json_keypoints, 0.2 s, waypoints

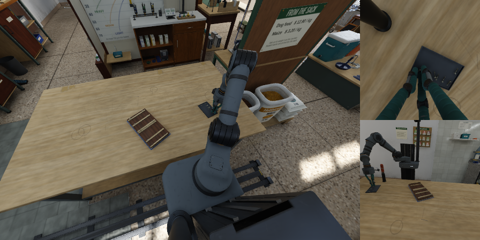R 502 -282 24, 1 8 -100, 16 98 8, 12. Base. Camera 8 148 778, 54 -16 -83, -29 -96 0
{"arm": {"points": [500.6, -291.4, 143.8, 499.4, -298.0, 22.9, 504.6, -266.3, 25.5]}, "base": [0.0, 0.0, 0.000]}

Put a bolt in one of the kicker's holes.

{"arm": {"points": [500.9, -291.5, 142.6, 500.0, -298.2, 21.7, 505.1, -266.4, 24.2]}}
